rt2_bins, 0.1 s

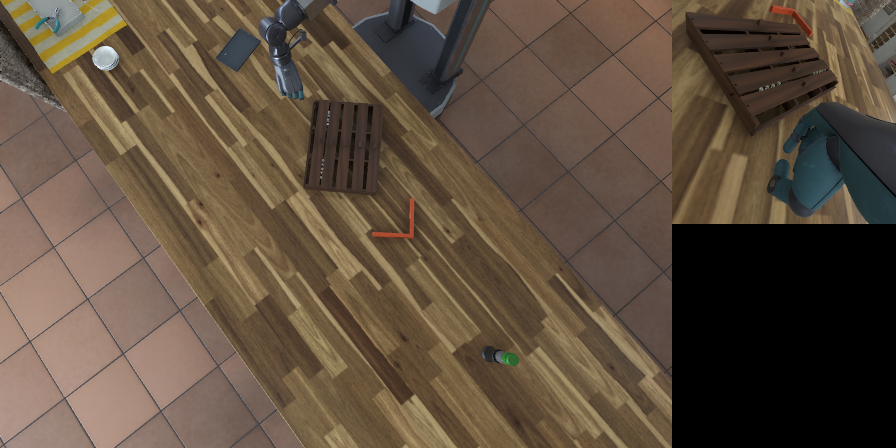R 585 94 71, -10 -11 -99, 32 94 -14, 0, tips 18 35 104, 19 60 104, 6 36 87, -8 31 78, -18 32 70. Base. Camera 926 781 1434, -11 -17 -98, -79 61 -2

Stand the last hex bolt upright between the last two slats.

0 131 119 128 129 129 107 255 128 128 128 128 128 128 128 128 128 128 128 128 128 128 128 128 128 128
